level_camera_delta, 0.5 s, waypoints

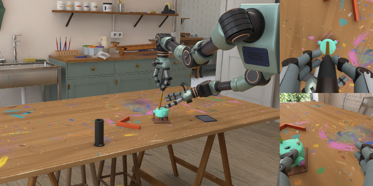R 168 470 1959, -91 40 12, 9 -10 99, 120, tips 0 -69 145, 12 68 147, -12 68 147. L 124 350 1848, -1 100 0, -71 0 71, 22, tips 0 20 145, 12 -18 147, -12 -19 147. Base. Camera 553, 1 21 98, 100 -3 0

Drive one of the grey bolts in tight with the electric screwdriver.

R502509499504499498499t500501500i500500500m500500500 L500500501500499499499t500500500i500500500m500501500 B500501500
